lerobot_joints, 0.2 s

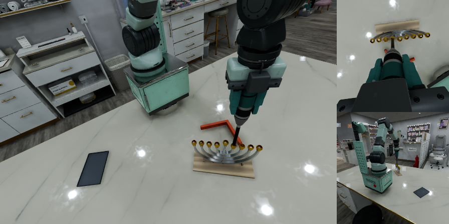R joints -11 27 -8 101 4 52 40, 474 17 1054, 0 0 -100, -62 -79 0, 37. Camera 637 -253 1330, -67 29 -68, 51 84 -15
{"j1.pos": -11.5, "j2.pos": 27.1, "j3.pos": -7.5, "j4.pos": 101.4, "j5.pos": 4.4, "j6.pos": 51.7, "j7.pos": 40.4, "grip.pos": 40}

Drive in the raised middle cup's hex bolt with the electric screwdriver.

{"j1.pos": -11.4, "j2.pos": 25.4, "j3.pos": -7.9, "j4.pos": 101.1, "j5.pos": 4.2, "j6.pos": 53.8, "j7.pos": 40.8, "grip.pos": 22}
